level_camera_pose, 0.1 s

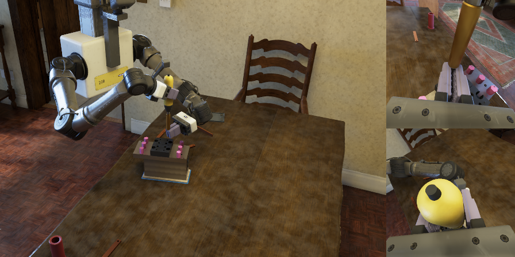R -61 641 1345, 67 47 57, 64 0 -76, 35. L -61 819 1345, -74 23 -63, -65 0 76, 5. Base. Camera 1046, 2 51 86, 100 -4 0
R485660586567547557564500424035 L485705586426523437435500576005 B500500500

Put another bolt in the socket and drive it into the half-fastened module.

R485660586567547557564500424020 L485705586426523437435500576020
